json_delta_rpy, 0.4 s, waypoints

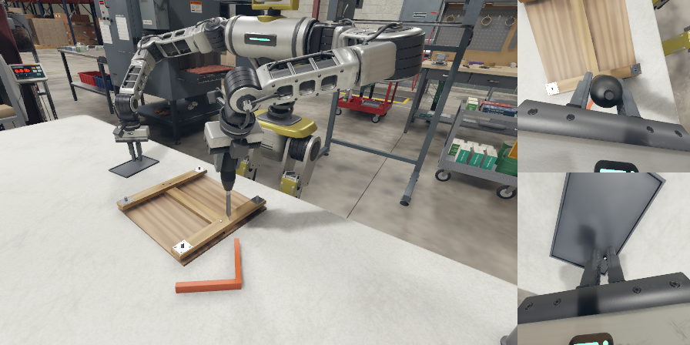R 359 -379 16, 0 0 -100, 70 -71 0, 12. L 438 150 193, -22 -38 -90, -87 50 0, 36. Base. Camera 857 522 481, -73 -49 -48, -58 82 4

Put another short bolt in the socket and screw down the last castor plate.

{"right": {"position": {"x": -0.7, "y": -0.5, "z": 0.5}, "rotation": {"roll": 0.1, "pitch": 0.2, "yaw": 0.2}}, "left": {"position": {"x": -0.3, "y": 0.0, "z": 0.0}, "rotation": {"roll": 0.0, "pitch": 0.2, "yaw": 0.3}, "grip": 0.23}, "base": {"forward": -0.2, "left": -0.1, "turn_left": 0.0}}
